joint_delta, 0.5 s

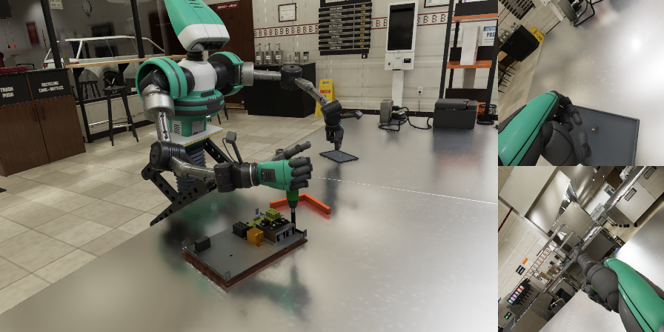R joints 39 29 6 62 112 -41 1, 705 -360 200, 50 87 4, 86 -50 11, 0, tips 66 95 80, 22 42 74, 5 40 73, -11 39 73, -29 45 75. L joints 94 33 -105 74 68 -101 143, 568 280 30, 0 0 -100, 18 -98 0, 4, tips 17 -34 106, 18 -61 108, 6 -44 74, -10 -40 66, -21 -39 60. Torso joints 206. Base. Camera 1034 -1159 484, -51 80 -32, 85 52 -6

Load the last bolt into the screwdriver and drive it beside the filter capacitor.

R498507495517493508520500t499500500i500502497m500502496r500501497l500500499 L491490497478491517483501t500500500i500500500m500500500r500500500l500500500 B500500500
